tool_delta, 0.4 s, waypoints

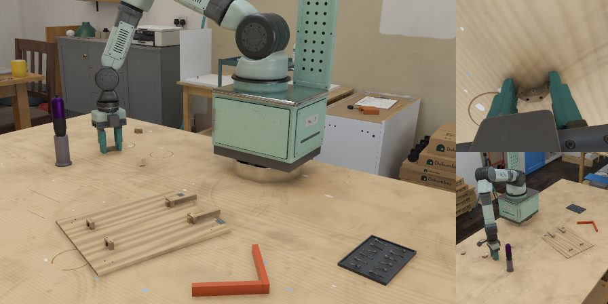R -361 470 1384, 0 100 0, -81 0 -59, 40. Camera 485, 1 33 95, 100 -2 0

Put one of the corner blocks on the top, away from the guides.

R500500494500500500493
